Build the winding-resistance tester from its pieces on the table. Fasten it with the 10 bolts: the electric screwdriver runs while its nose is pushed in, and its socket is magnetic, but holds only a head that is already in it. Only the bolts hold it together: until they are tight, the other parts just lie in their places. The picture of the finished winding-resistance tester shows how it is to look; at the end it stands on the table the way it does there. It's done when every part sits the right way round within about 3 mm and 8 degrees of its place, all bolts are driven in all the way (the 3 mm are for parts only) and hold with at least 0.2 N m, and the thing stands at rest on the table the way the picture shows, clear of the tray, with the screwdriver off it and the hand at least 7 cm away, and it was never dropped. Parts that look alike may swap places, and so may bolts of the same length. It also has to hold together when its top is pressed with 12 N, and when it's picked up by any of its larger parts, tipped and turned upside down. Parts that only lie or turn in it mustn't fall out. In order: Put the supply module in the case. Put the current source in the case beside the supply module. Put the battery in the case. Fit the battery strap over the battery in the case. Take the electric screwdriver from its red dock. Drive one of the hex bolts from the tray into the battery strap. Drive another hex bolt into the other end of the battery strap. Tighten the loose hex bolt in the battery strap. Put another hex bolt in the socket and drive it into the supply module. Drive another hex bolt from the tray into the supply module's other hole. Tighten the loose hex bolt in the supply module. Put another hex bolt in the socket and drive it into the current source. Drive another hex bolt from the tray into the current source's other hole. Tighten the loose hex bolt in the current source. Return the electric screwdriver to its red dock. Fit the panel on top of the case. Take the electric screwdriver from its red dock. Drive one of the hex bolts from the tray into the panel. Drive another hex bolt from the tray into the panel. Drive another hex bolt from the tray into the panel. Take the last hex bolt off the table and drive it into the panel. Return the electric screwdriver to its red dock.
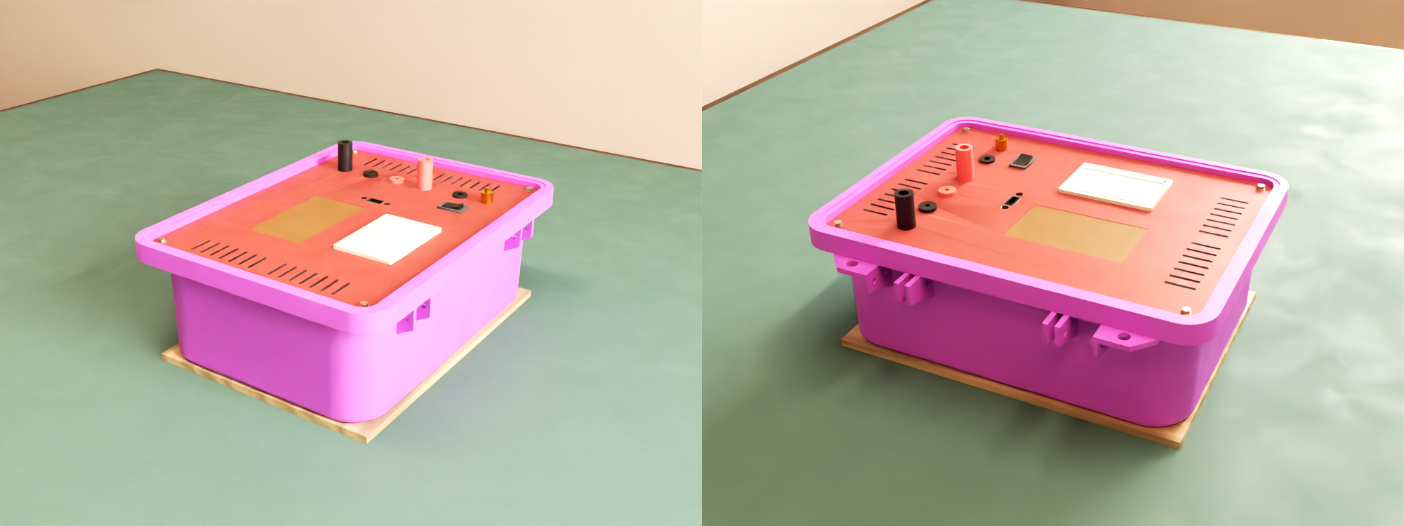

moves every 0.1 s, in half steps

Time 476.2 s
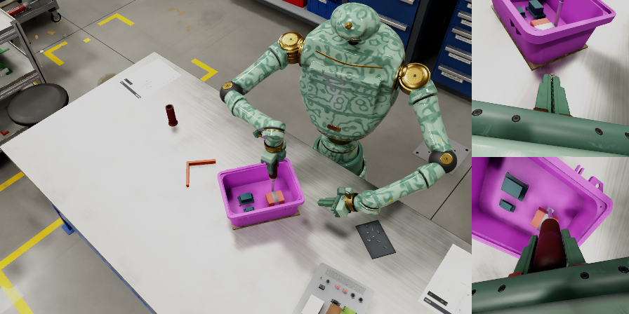C550 R514834515499600500554501584035e476787575 L559859492425553539547500588002e663806496

hold
hold
hold
hold
hold
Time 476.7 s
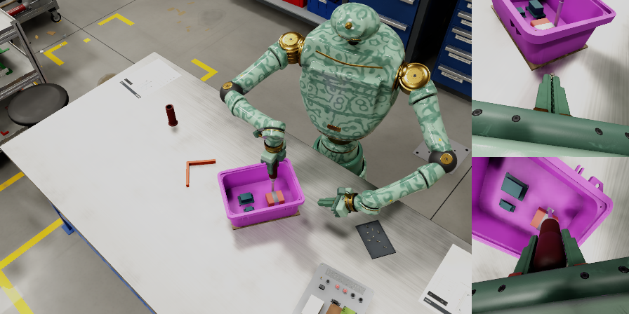C550 R514834515499600500554501584035e476787575 L559859492425553539547500588002e663806496

hold
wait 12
R500500500
R500496500
R500488500
R501476501
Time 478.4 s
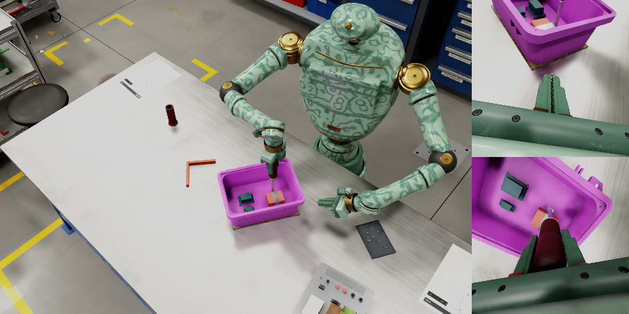C550 R514832515499600500554500584035e476786575 L558860492425553539547500588002e663806496

R501458499
R501446499
R500434500
R501426501
R500424503 L500498503
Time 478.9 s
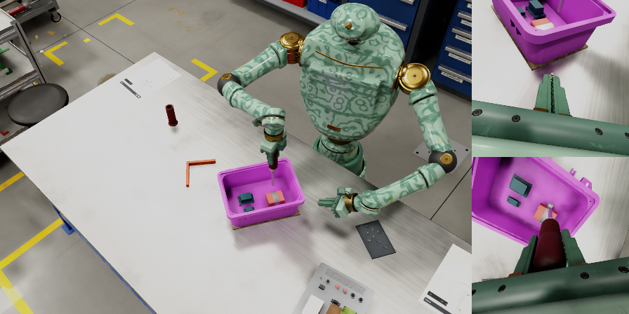C550 R514816515499600500554500584035e475776574 L558859492425553539547500588002e663806496

R506426500499498499500
R514430495497494497500e506462489
R531438486496488493500
R548450475493482487500
R564464466489478486500
